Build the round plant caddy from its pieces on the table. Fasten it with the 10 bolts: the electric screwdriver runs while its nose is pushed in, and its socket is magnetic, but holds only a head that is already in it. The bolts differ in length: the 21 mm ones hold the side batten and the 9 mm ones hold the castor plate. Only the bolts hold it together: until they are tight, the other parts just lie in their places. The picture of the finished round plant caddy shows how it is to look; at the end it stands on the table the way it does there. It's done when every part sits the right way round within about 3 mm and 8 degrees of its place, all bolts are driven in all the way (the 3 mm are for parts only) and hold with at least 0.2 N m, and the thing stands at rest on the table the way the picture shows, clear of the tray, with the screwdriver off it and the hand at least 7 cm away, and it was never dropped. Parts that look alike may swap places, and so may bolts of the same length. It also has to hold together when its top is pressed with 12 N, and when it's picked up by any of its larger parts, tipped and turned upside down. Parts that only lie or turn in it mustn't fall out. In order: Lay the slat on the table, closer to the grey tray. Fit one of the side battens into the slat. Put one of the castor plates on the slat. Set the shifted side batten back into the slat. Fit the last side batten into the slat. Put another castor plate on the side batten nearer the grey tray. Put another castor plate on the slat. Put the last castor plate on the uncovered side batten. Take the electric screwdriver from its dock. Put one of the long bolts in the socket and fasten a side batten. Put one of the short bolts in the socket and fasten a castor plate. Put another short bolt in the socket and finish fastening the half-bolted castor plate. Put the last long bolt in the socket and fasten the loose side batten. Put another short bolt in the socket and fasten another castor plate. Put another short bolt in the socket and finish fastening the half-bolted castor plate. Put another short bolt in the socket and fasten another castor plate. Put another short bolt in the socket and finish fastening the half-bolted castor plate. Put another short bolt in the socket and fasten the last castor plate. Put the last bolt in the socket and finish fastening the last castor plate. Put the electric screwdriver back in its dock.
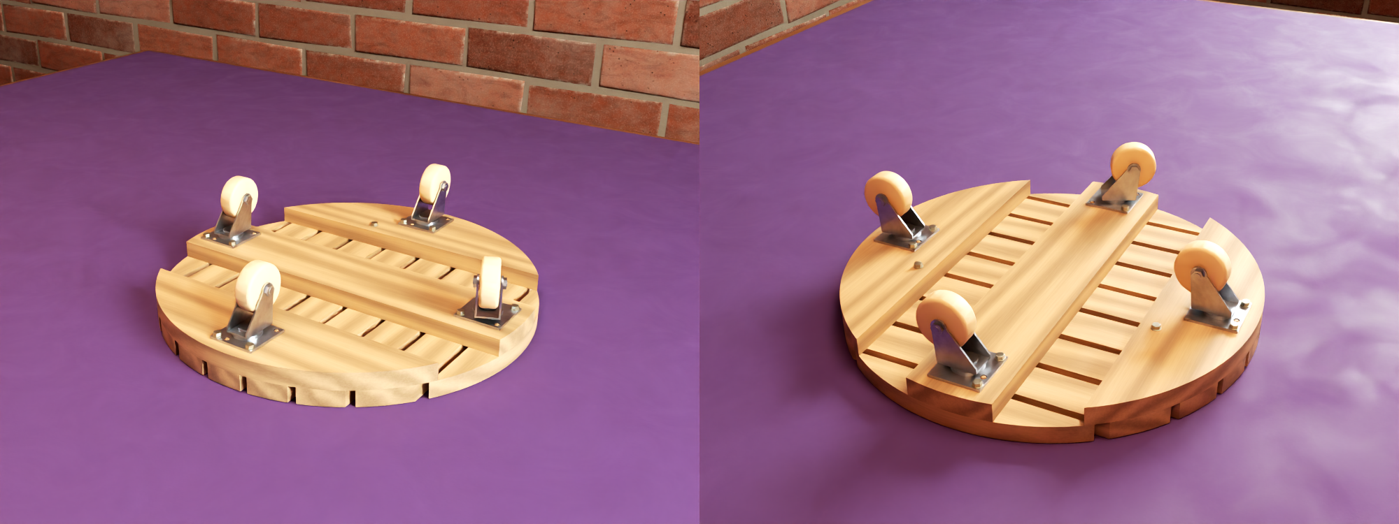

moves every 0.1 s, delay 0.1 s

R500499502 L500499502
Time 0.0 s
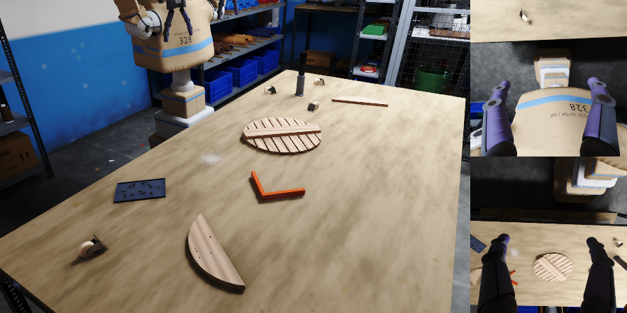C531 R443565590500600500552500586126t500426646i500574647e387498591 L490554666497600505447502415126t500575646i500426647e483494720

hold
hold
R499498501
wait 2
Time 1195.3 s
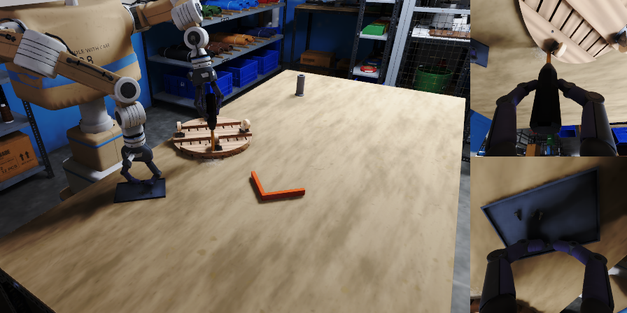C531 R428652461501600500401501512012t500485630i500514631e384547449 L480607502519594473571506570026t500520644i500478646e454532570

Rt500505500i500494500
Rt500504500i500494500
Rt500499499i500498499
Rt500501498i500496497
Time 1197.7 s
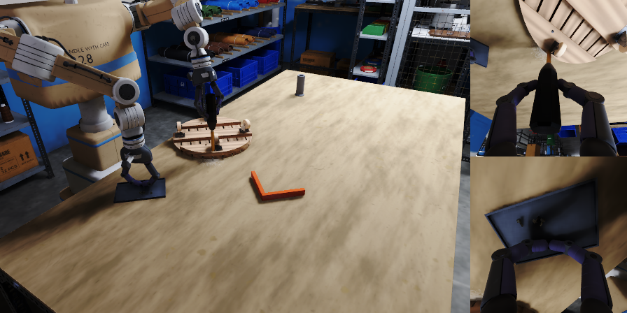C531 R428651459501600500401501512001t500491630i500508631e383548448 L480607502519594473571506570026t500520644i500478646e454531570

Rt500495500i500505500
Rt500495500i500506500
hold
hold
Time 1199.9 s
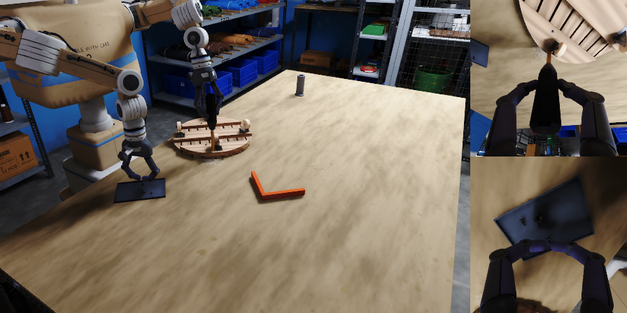C531 R428647459498600494404500529005t500489629i500510629e385546451 L480607502519594473571505570026t500520644i500478646e454531570

R500499503494513502500
R500500503495510502500
R500500502497508502500
R499500501498506501500
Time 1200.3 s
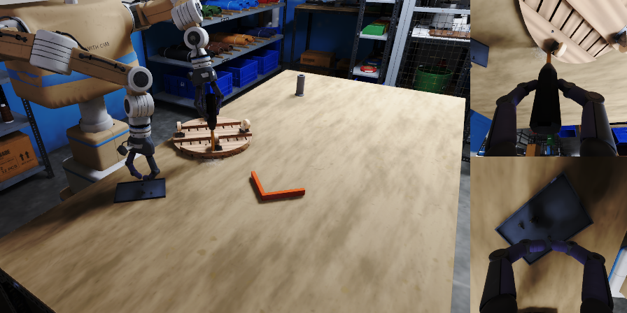C531 R429646460493599486412500547007t500488630i500512630e389548457 L480607502519594473571506570026t500520644i500478646e454531570

hold
R498499501499501500500
hold
R499499501
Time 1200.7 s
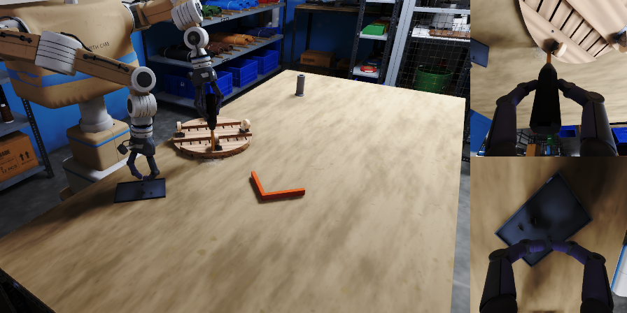C531 R429647460491598485415500552007t500488630i500512631e390548458 L480607502519594473571506570026t500520644i500478646e454531570

hold
hold
hold
hold
hold
hold
hold
hold
hold
hold
hold
hold
hold
Lt500470485
hold
hold
hold
Li500546471
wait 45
R499498501500499500500
R499497501500498500500
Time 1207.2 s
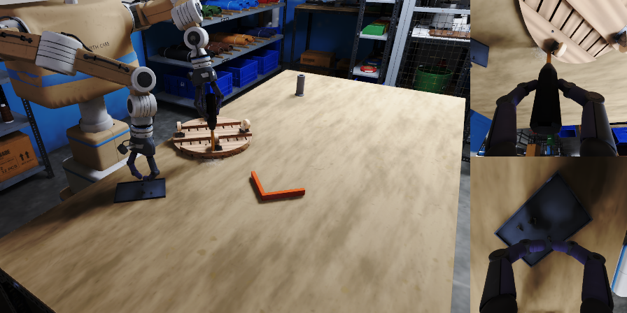C531 R429647460491598484415500552007t500488630i500512631e390548459 L480607502519594473571505570026t500520644i500478645e454531570

R499497501500496500500
R498496501500493500500
R498495501500490500500
R499496501500487500500
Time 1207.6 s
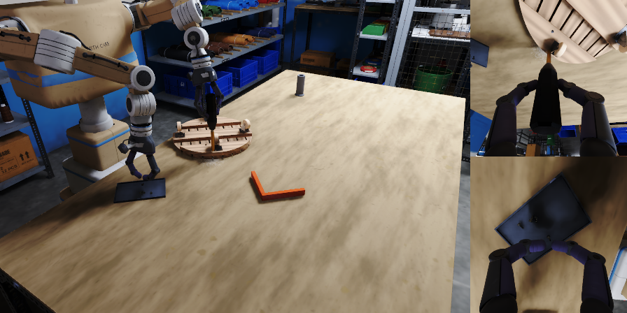C531 R428646460492598484411500545007t500488630i500512631e389547458 L480607502519594473571505570026t500520644i500478645e454531570

R499497502500485500500
R498499502500484500500
R498500502500485500500
R499501501500487500500
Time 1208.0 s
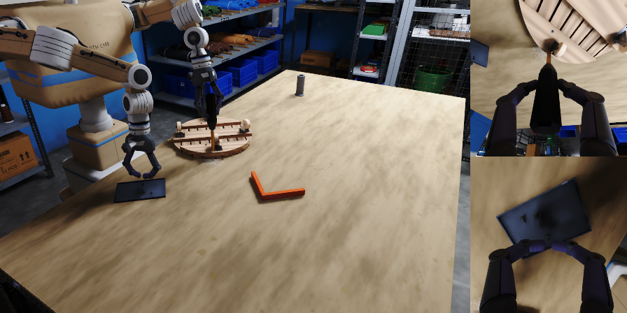C531 R428646460496598482403500523007t500488630i500512631e389545457 L480607502519594473571505570026t500520644i500478645e454531570

R499502501500491500500
R499502501500493500500
R499501501500496500500
hold
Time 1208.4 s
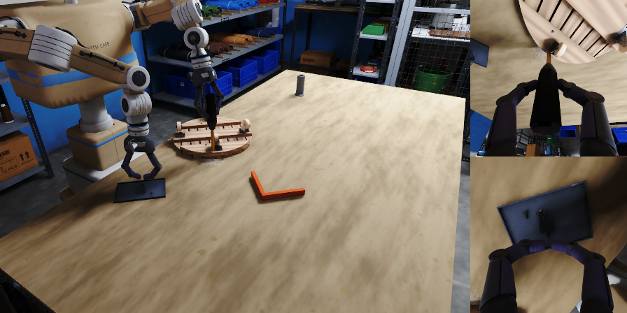C531 R428647461498598482400500510007t500488630i500512631e388545456 L480607502519594473571505570026t500520644i500478645e454531570

hold
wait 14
R499499501
R499501501500499499500
R499504501
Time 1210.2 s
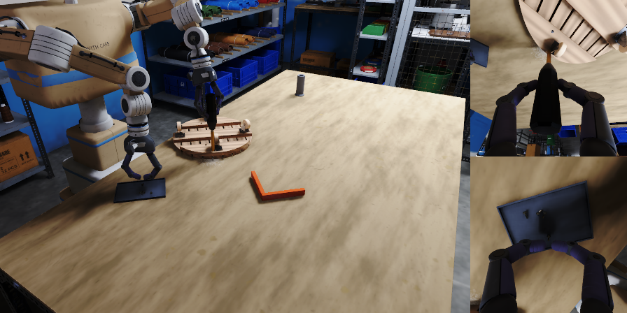C531 R428647461498598482400500510007t500488630i500512631e388545456 L480607502519594473571505570026t500520644i500478645e454531570

R499506501
R499508502
R499507502
R500505501
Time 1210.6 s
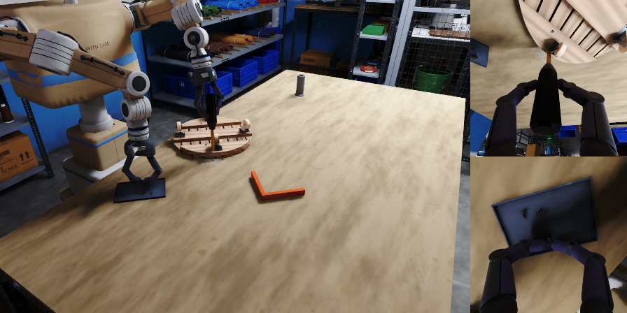C531 R428651461499598482400500509007t500488630i500512631e388547456 L480607502519594473571505570026t500520644i500478645e454531570

R500503501
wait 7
R499500500
Rt500505500i500495500
hold
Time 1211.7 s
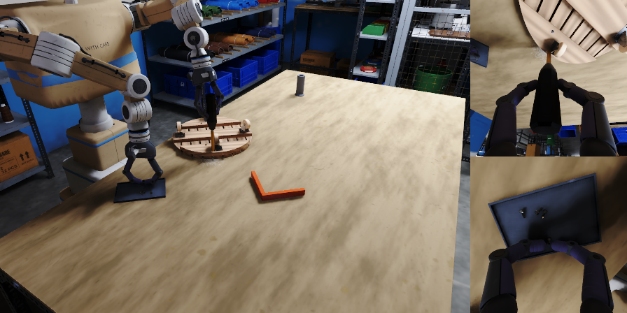C531 R428652461499598482400501509007t500488630i500512630e389549457 L480607502519594473571505570026t500520644i500478645e454531570

R499500501
R499499501t500503501i500496501
R499498501t500501499i500495498
R499496500t500509493i500484489
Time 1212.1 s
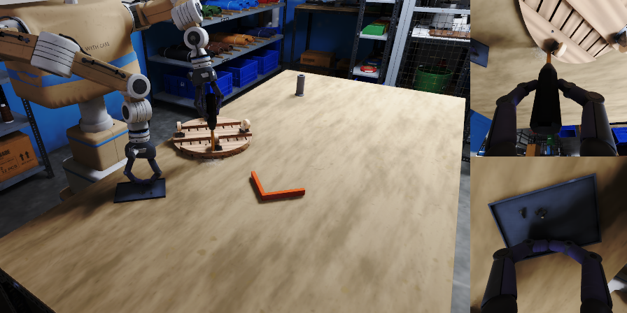C531 R428652461499598482400501509000t500493630i500507630e389549457 L480607502519594473571505570026t500520644i500478645e454531570

R499494500t500516487i500475479
R499493500t500519485i500473476
R499494500i500472476
R499496501
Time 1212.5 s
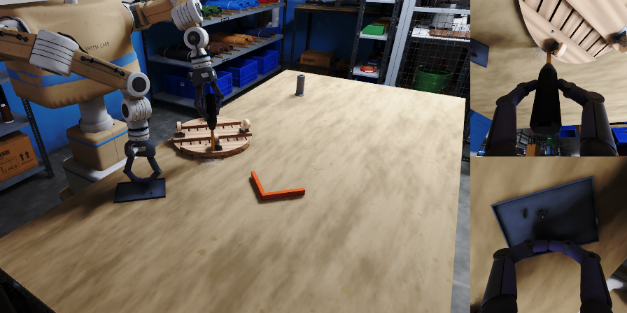C531 R428650461499598482400501509000t500493629i500507630e388548456 L480607502519594473571505570026t500520644i500478645e454531570

R499497501
Ri500472475
hold
hold
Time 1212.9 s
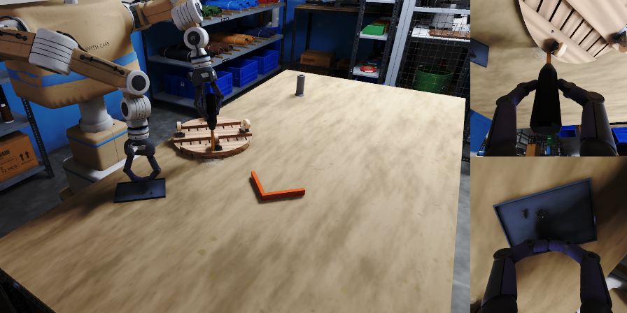C531 R428650461499598482400501509000t500493630i500507631e388547456 L480607502519594473571505570026t500520644i500478645e454531570

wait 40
L499501502
L500499502
L500498502
L499497502
L499497502
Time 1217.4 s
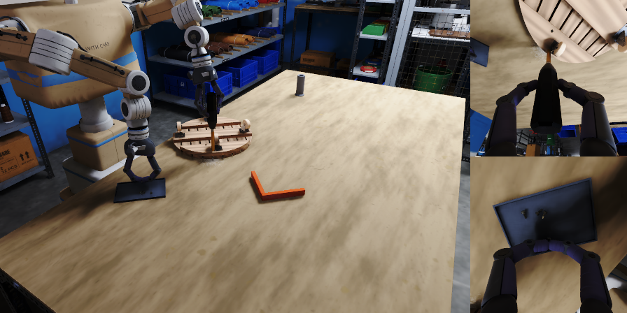C531 R428650461499598482400501509000t500493630i500507631e388547456 L480606502519594473571505570026t500520644i500478645e454531570

L499496502
L499493502i500546471
L498490502
L498486502
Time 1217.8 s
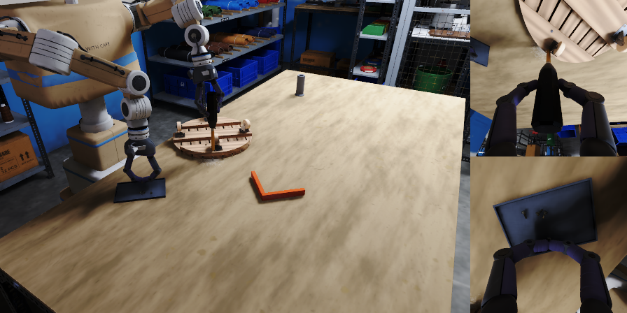C531 R428650461499598482400501509000t500493630i500507631e388547456 L480605503519595474571505570026t500520645i500478646e454530570

L498485502
L499485501
L499485501
L499489502
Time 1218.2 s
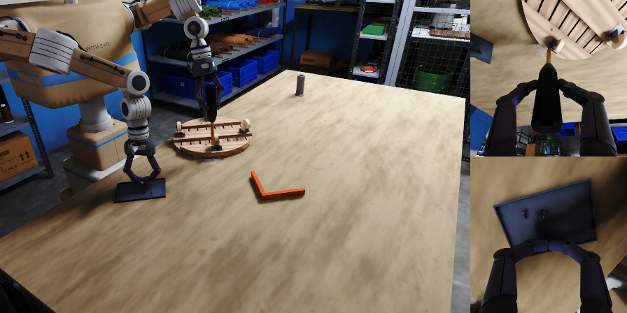C531 R428649461499598482400501509000t500493630i500507631e388547456 L480600503519595473571506570026t500520645i500478646e453527570

R499499501
L499498502
Ri500472474
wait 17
R499498501
R499496501500502500500
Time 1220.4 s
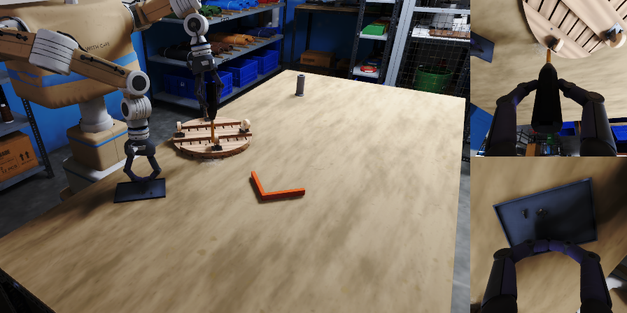C531 R428650461499598482400501509000t500493630i500507631e388547456 L480598503519595473571505570026t500520645i500478646e453526570

R499494500500506500500
R499494500501510500500
R499494500502516500500
R499493500503523500500
